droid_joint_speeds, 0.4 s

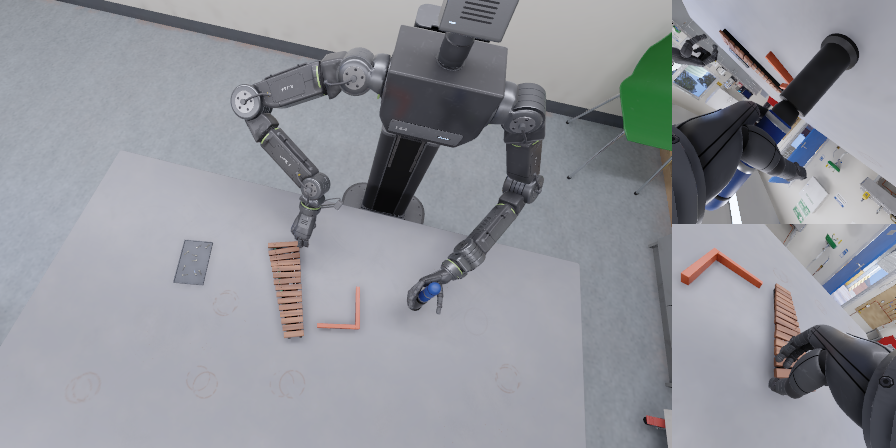R joints 25 68 -67 127 11 -64 82, 395 -259 81, -1 0 -100, 99 -14 -1, 22, tips 12 22 105, 19 57 106, 5 56 105, -8 34 55, -17 32 50. L joints -1 31 -26 105 49 -15 -123, 527 134 128, 100 1 -9, 1 96 27, 63, tips 13 -5 106, 18 -79 106, 3 -83 106, -10 -80 102, -23 -81 89. Torso joints 780. Base. Camera 780 -123 1137, -40 -5 -92, -24 97 5

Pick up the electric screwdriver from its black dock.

[0.00, -0.01, 0.00, 0.00, 0.00, 0.00, 0.00, 0.73, 0.000, 0.000, 0.000, 0.000, 0.000, 0.000, 0.000, 0.000, 0.000, 0.000, 0.000, 0.000, 0.000, 0.000, 0.000, 0.05, 0.01, -0.04, -0.05, 0.03, 0.02, 0.00, 0.38, -0.002, 0.030, -0.002, 0.000, -0.009, -0.005, 0.000, 0.014, -0.002, 0.000, 0.009, 0.000, 0.000, 0.008, 0.002, 0.000, 0.000, 0.000, 0.000]
